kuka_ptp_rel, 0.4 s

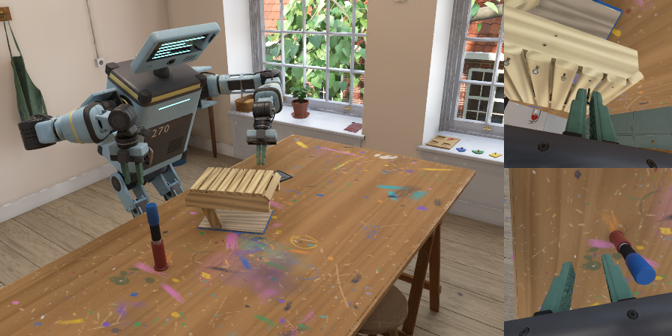R joints 146 77 -107 110 -79 99 -81, 424 -428 280, 0 0 -100, 91 41 0, 35. L joints 121 34 -100 100 88 -44 9, 571 35 207, 32 -54 -78, 86 51 0, 6. Torso joints 416. Base. Camera 1550 -1178 868, -59 70 -40, 78 62 -6

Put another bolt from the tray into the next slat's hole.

L: PTP_REL {A1 -0.19, A2 0.14, A3 -0.08, A4 0.21, A5 -0.32, A6 0.14, A7 0.16}
L: GRIP(0.0)
